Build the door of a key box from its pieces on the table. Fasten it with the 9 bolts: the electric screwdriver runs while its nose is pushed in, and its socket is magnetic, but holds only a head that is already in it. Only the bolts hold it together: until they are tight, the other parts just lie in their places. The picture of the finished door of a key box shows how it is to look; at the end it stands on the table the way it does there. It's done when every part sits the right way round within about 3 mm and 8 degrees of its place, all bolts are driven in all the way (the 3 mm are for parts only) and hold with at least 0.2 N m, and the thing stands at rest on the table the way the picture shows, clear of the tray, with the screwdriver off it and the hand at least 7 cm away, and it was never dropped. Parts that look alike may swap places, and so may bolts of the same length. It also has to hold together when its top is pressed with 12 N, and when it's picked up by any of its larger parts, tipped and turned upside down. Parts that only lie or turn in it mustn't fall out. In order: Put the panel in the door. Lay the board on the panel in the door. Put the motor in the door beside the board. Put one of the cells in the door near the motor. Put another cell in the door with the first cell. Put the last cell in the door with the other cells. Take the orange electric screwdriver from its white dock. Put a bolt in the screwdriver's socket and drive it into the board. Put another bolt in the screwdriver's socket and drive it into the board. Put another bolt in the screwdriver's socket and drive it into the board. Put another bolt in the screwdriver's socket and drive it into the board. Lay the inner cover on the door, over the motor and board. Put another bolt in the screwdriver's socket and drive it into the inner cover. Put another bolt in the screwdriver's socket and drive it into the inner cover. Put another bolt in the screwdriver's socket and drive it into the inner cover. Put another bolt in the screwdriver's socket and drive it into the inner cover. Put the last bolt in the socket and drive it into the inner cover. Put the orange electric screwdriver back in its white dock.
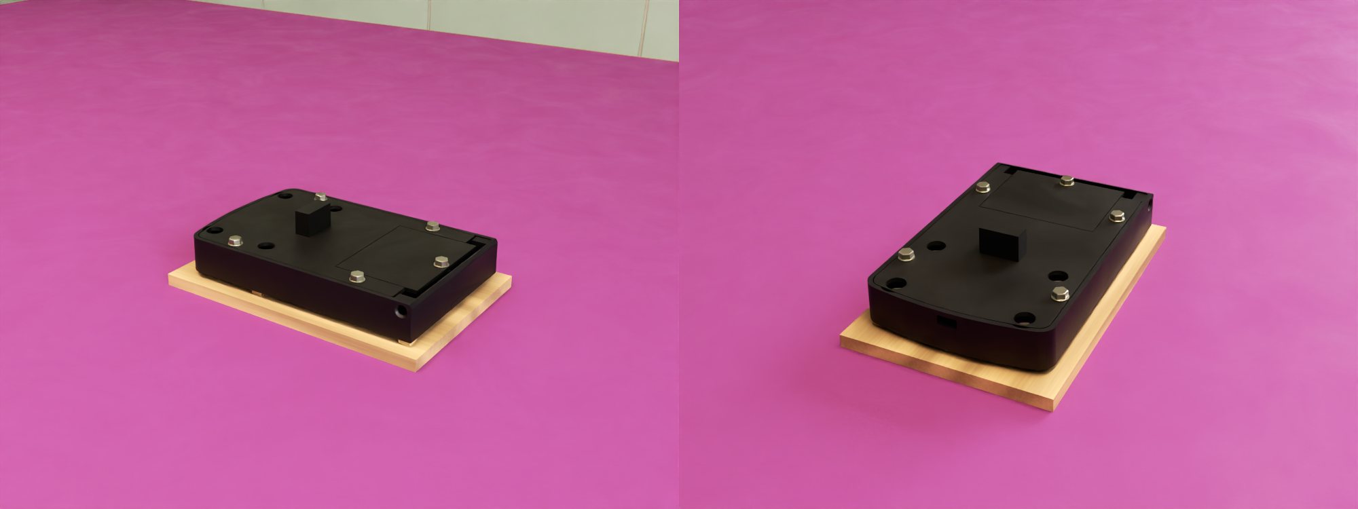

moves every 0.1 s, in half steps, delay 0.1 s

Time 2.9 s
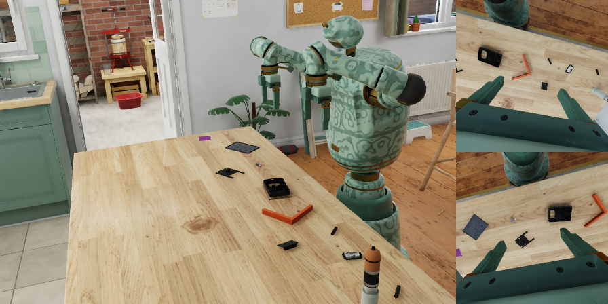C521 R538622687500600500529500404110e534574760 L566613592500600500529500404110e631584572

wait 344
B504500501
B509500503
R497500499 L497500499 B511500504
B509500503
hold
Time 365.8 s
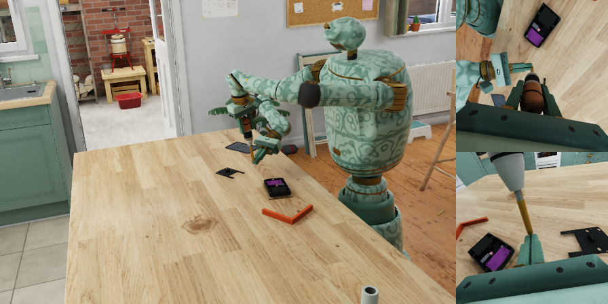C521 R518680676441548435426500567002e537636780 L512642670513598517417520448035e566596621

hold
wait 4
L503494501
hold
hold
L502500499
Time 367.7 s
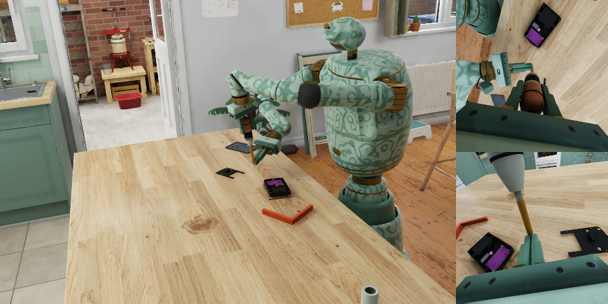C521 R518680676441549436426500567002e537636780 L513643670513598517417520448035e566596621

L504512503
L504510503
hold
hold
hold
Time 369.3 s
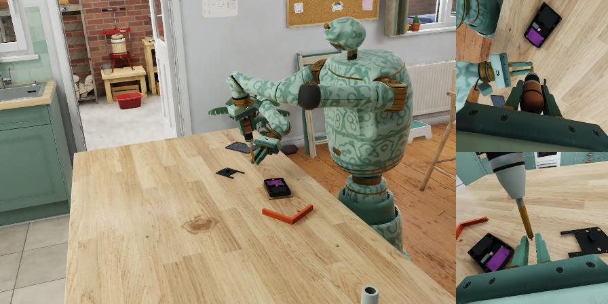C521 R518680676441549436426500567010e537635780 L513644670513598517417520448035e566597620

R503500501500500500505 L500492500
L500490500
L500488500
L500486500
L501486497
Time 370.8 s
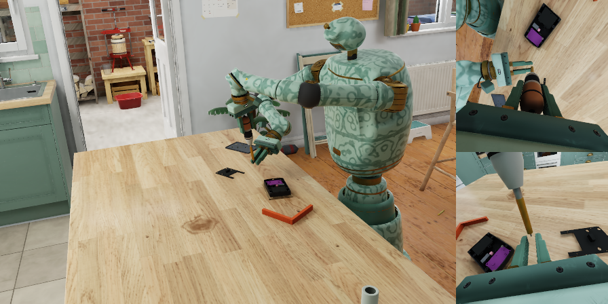C521 R518680676441549436426500567015e537635780 L513642670513598517417520448035e566596621

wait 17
R504498503 L501494502
R511492508 L503484501
R517484521499502498500 L510478497498500501500
R524480539498504492500 L533488486496500504500
R523482560496510479500 L558502473492500506500
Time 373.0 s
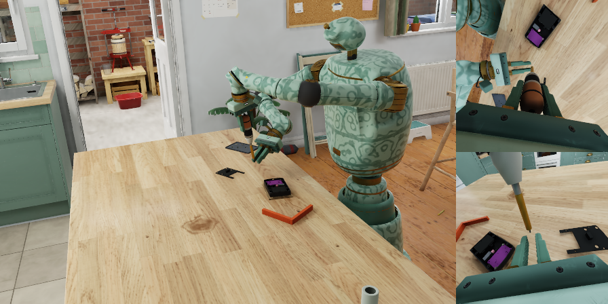C521 R520678678441549436427500568015e538635782 L513639670513598517417520448035e566594620

R507496581494520461500 L579516460489500510500
R492508596493530445500 L588524458489500510500
R488512600494536440500 L591528459488500508500
R489512602494540440500 L586530461488500508500
R488512605498544443500 L569538468490500507500
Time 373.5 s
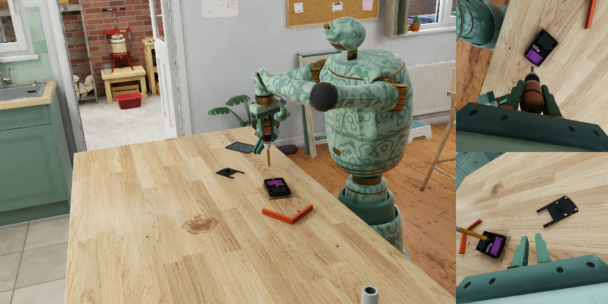C521 R521678701451567445448529581015e546625801 L534645660503600507416506446035e575593598

R486512606499546445500 L547540478493500504500
R486510606503546447500 L524532490
R487508607505548448500 L508520498
R491506606507552452500 L502510499
R492506605510554453500 L500504500
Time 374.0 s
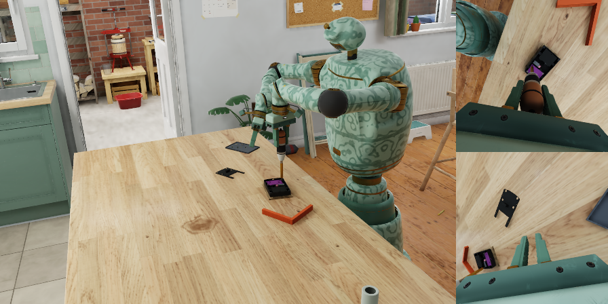C521 R517682730471588462506541591015e558614815 L544654655499600502416500446035e579597591

R492506605515554454500
R491506603517556458500
R491506603519558461500
R491512598520552465503
R493530575519540475500
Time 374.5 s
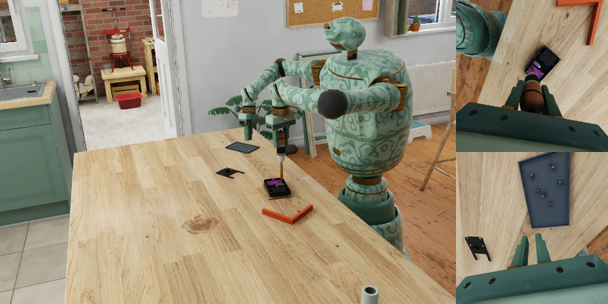C521 R515683758495598483564516575015e564610820 L544655655499600502416500446035e579597591

R497544547512526485495e484502490
R499538521
R501522506
R503512501
hold
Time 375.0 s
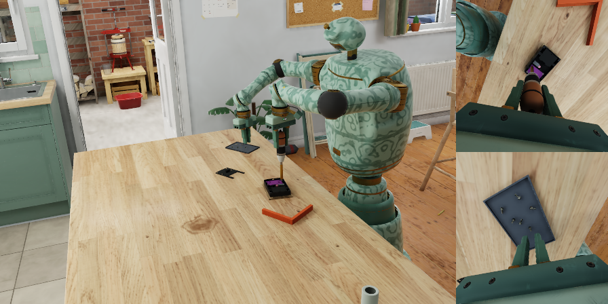C521 R514692770505600492579501561013e561611818 L544655655499600502416500446035e579597591

hold
R501500502
hold
hold
R502498499
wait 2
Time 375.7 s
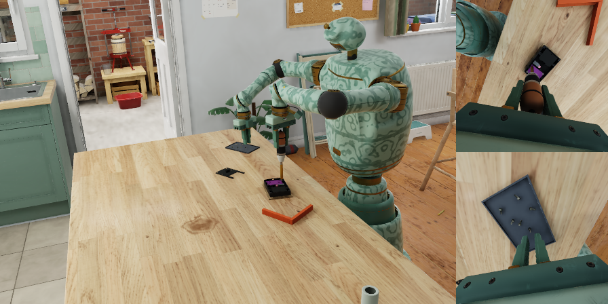C521 R514693770505600492579501561013e561611818 L544655655499600502416500446035e579597591

hold
hold
hold
hold
hold
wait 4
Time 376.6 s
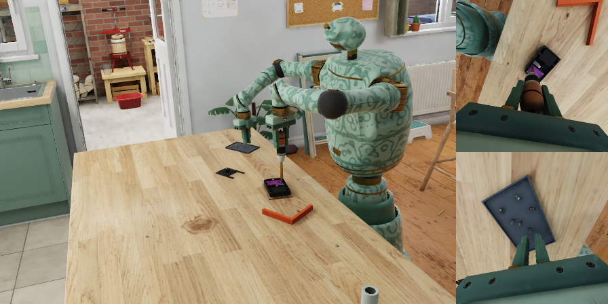C521 R514693770505600492579501561013e561611818 L544655655499600502416500446035e579597591

hold
hold
hold
hold
hold
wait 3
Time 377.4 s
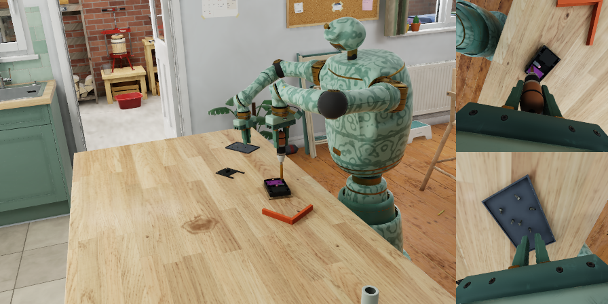C521 R514693770505600492579501561013e561611818 L544655655499600502416500446035e579597591

hold
hold
hold
hold
hold
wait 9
